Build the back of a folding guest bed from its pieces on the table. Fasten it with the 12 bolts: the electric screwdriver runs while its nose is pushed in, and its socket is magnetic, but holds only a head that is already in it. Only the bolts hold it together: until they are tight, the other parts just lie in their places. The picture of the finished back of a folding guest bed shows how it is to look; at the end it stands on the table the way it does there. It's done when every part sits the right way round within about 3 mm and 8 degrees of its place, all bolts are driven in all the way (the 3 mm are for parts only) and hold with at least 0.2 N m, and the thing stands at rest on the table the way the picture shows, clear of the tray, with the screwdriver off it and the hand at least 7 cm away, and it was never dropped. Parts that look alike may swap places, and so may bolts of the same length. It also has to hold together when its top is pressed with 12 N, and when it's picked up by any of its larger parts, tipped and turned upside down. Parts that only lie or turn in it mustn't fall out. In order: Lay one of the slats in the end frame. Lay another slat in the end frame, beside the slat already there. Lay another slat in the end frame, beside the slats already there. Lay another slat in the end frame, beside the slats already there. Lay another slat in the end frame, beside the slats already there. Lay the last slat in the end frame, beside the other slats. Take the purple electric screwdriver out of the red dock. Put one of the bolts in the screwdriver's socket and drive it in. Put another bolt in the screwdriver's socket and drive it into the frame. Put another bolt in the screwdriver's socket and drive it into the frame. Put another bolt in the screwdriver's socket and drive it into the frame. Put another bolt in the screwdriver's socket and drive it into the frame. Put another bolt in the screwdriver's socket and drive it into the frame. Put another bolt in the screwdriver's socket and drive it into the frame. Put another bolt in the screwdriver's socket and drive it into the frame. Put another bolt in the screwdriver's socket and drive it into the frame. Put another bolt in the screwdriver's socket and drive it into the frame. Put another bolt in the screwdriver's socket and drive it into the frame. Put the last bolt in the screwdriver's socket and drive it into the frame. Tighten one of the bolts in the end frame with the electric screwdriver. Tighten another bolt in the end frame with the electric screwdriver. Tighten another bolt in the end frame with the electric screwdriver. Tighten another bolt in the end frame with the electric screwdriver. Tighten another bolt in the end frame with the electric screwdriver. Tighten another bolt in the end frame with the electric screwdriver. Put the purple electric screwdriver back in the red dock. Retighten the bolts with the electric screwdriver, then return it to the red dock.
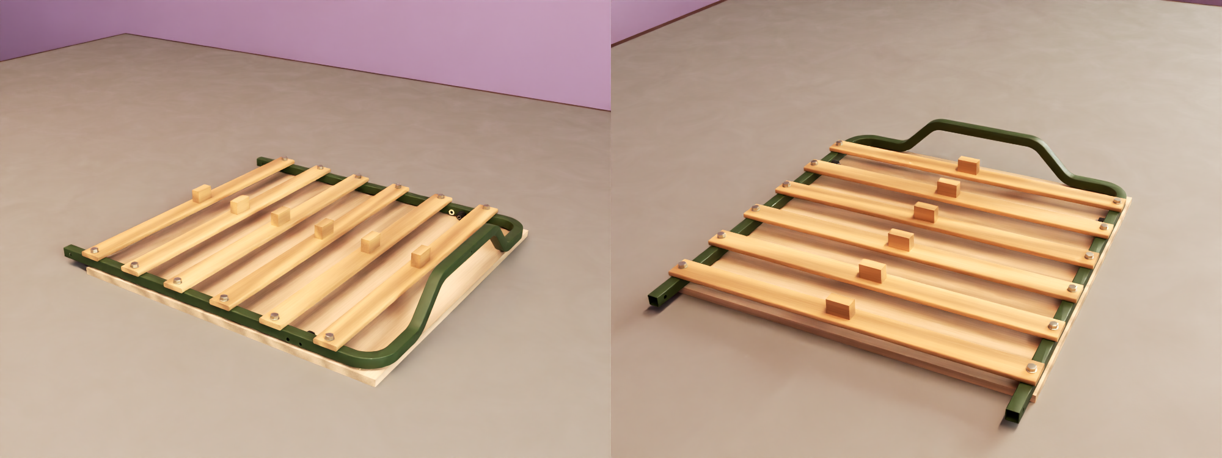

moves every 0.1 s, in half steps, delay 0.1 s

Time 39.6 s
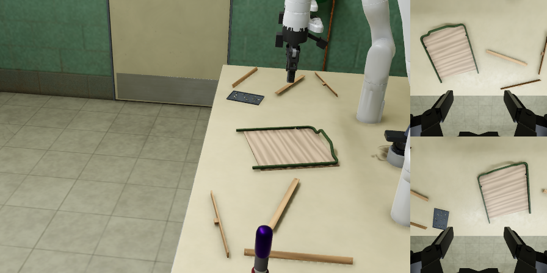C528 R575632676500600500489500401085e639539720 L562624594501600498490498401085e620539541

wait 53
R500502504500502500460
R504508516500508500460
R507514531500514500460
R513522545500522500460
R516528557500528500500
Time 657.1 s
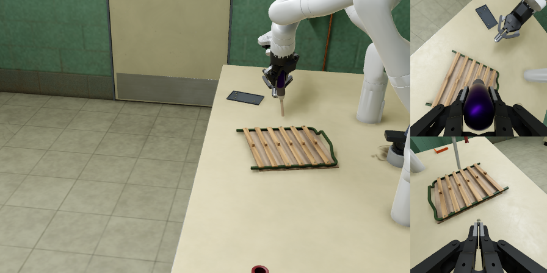C528 R568686698488562423405515527002e625572773 L561642637508586550582466546036e597549536

R512496483492480517500 L523470602505498513500
R507496489493486513500 L519468599505498513500
R505496491497490508500 L518470595505498513500e512500555
L517486581505498512500
L513500563505498508500
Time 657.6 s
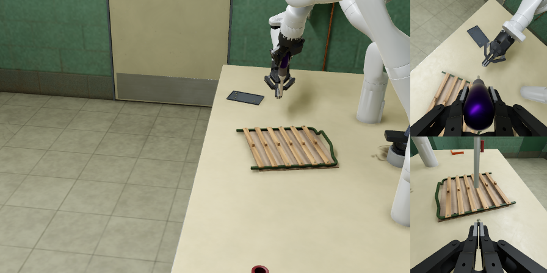C528 R571685694492556418401501511002e626579778 L567635664497584554585474546036e600548553

L506514538
L502518520
L499514508
hold
L498496498500500502500
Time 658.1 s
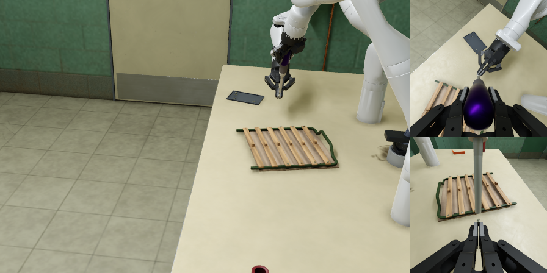C528 R571685694492556418401501510002e626579778 L569638674494583555585475546036e600550560

L500498498
hold
hold
hold
hold
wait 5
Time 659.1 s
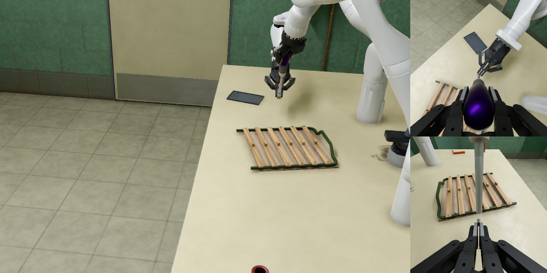C528 R571685693492556418401501510002e626579778 L569638674493583555585476546036e600549560

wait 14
L500502498504500500500
L499510494506500499500
L499516490508500499500
L499514492510500499500
L499512494508500499500
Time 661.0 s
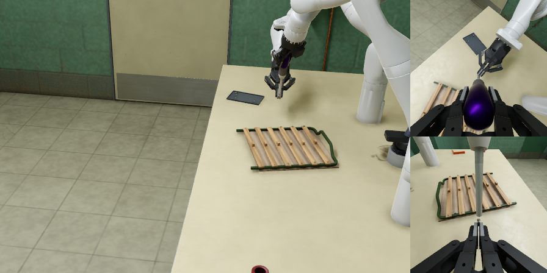C528 R571685694492556418401501510002e626579778 L569640673494581559585474545036e599549558

L502508498
L502506502
L500504502
L500504500
L502502502
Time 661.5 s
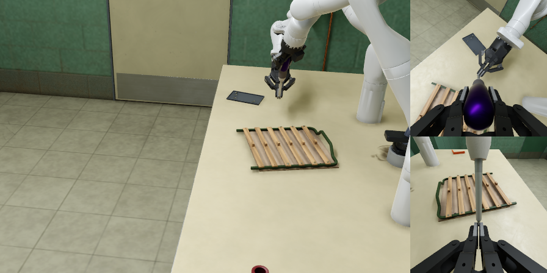C528 R571685694492556418401501510002e626579778 L569643673494579561585472544036e598550556

hold
R500498500 L500500502
L500500502
L498500502
L498500500
L498502498
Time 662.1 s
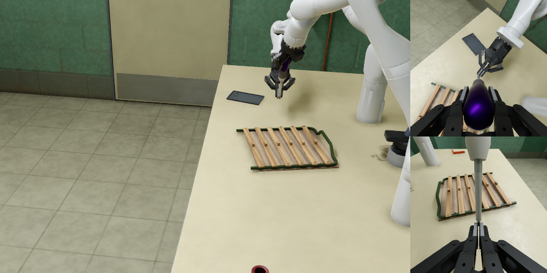C528 R571685694492556418401501510002e626579778 L569643673494579561585472544036e598550556

L498502496
L500502496
L502500498
L504500500
L504500502
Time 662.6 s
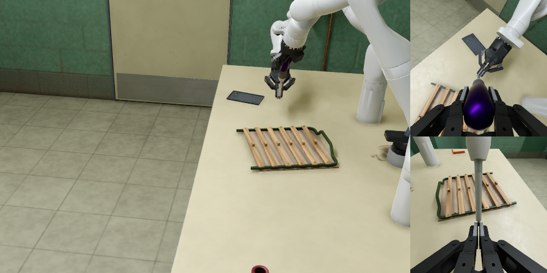C528 R571685694492556418401501510002e625578778 L569643672494579561585472544036e598550555

R500498500498500500500 L502500504
L500498504
L498498504
L498500502
L498502500
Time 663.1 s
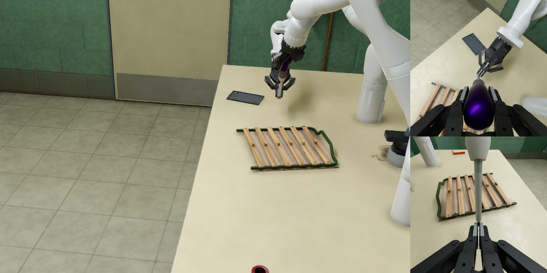C528 R571684694492556417401501510002e626579778 L569643673494579561585473545036e598550556

hold
hold
hold
hold
hold
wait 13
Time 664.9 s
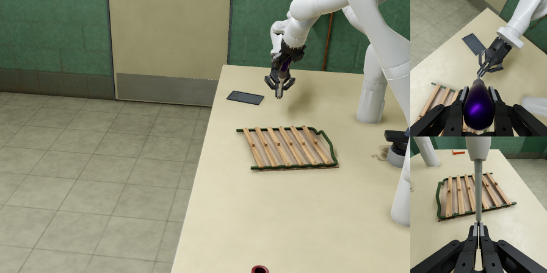C528 R571685694492556417401501510002e626579778 L569643673494579561585472544036e598550556

hold
hold
hold
L498498500500492496500
R500500500 L498500500499480490500
L500500500499472488500
